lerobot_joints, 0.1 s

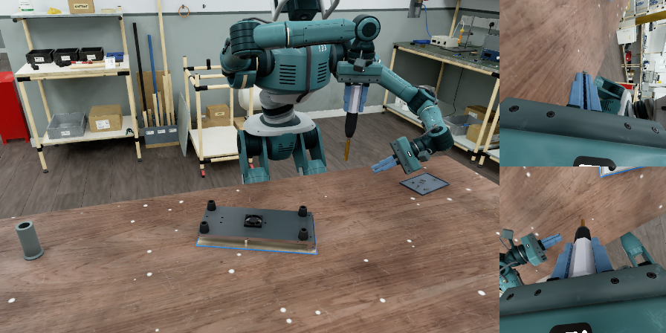R joints 113 11 -91 85 -68 95 95, 430 14 326, 0 0 -100, -35 -94 0, 29. L joints 43 48 -53 89 -61 78 -23, 415 140 104, -27 -81 -52, -59 -29 76, 2. Torso joints 367. Base. Camera 1293 -551 656, -85 26 -47, 29 96 1
{"right_j1.pos": 112.7, "right_j2.pos": 11.0, "right_j3.pos": -91.1, "right_j4.pos": 85.2, "right_j5.pos": -68.2, "right_j6.pos": 95.1, "right_j7.pos": 95.3, "right_grip.pos": 27, "left_j1.pos": 43.1, "left_j2.pos": 48.4, "left_j3.pos": -53.2, "left_j4.pos": 89.5, "left_j5.pos": -60.6, "left_j6.pos": 77.9, "left_j7.pos": -22.6, "left_grip.pos": 2, "t1.pos": 367.4, "forward.pos": 0.0, "left.pos": 0.0, "turn_left.pos": 0.0}

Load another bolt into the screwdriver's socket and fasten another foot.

{"right_j1.pos": 112.7, "right_j2.pos": 11.0, "right_j3.pos": -91.0, "right_j4.pos": 85.1, "right_j5.pos": -68.1, "right_j6.pos": 95.2, "right_j7.pos": 95.3, "right_grip.pos": 0, "left_j1.pos": 40.2, "left_j2.pos": 41.6, "left_j3.pos": -49.3, "left_j4.pos": 85.6, "left_j5.pos": -57.6, "left_j6.pos": 78.7, "left_j7.pos": -44.0, "left_grip.pos": 4, "t1.pos": 367.5, "forward.pos": 0.0, "left.pos": 0.1, "turn_left.pos": 0.0}
